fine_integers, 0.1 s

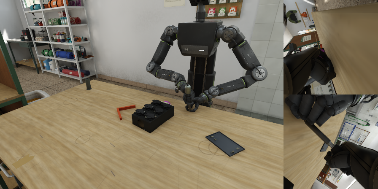R 491 111 103, 88 17 -44, -23 97 -11, 0, tips 30 53 86, 16 30 59, 5 26 63, -7 23 59, -18 23 58. L 408 103 4, 85 1 -53, -2 100 0, 0, tips 15 -34 90, 16 -45 91, 5 -38 53, -8 -36 47, -18 -35 43. Base. Camera 1338 426 577, -72 -55 -42, -59 81 -5
49069,11067,10286,-3067,19989,441,0,2968,5333,8599,1649,3011,5880,471,2633,6271,-705,2261,5904,-1770,2285,5832,40800,10322,437,-192,21267,74,0,1514,-3378,8956,1648,-4456,9101,538,-3812,5255,-815,-3626,4745,-1830,-3475,4304,0,0,0

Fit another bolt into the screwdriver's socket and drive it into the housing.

49058,11026,10014,-3054,19977,445,0,2879,5520,8531,1569,3810,4683,517,3834,4574,-897,3752,4599,-1857,3387,3640,40836,10320,453,-191,21272,71,0,1628,-3889,8673,1685,-3994,8870,539,-3815,5246,-821,-3560,4819,-1786,-3482,4360,0,7,0
